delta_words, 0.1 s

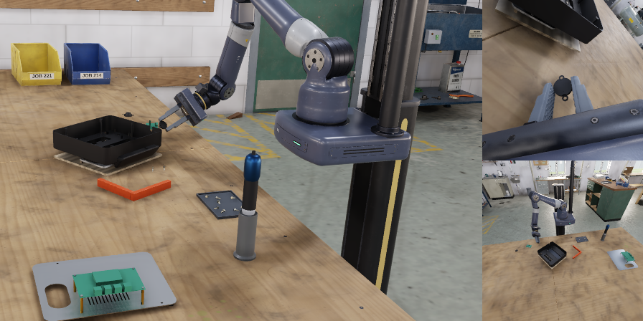R -190 619 2044, -75 47 -46, -62 -74 25, 27. Base. Camera 664, 3 33 94, 100 -8 0

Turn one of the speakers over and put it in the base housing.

R left 11 up 2 away 4 tipaway 10 ccw 10 tipleft 8 close 3 B500500500
